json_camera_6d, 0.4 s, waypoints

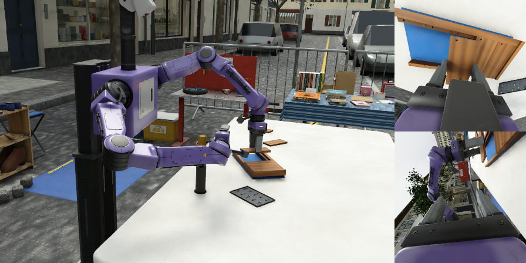R 110 23 1485, 19 -25 95, -4 96 26, 74. L 265 73 1738, -2 98 20, 24 20 -95, 58. Base. Camera 1392, 3 -96 -28
{"right": {"position": [0.110, 0.023, 1.485], "rotation": [0.981, 0.087, -0.174, -0.038, 0.964, 0.265], "gripper": 0.074}, "left": {"position": [0.265, 0.073, 1.738], "rotation": [0.971, -0.028, 0.239, 0.240, 0.204, -0.949], "gripper": 0.058}, "base": [0.000, 0.000, 0.000]}

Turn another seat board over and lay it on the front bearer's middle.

{"right": {"position": [0.110, 0.023, 1.485], "rotation": [0.981, 0.085, -0.175, -0.037, 0.964, 0.265], "gripper": 0.074}, "left": {"position": [0.267, 0.099, 1.748], "rotation": [0.978, -0.028, 0.209, 0.210, 0.219, -0.953], "gripper": 0.048}, "base": [0.000, 0.000, 0.000]}
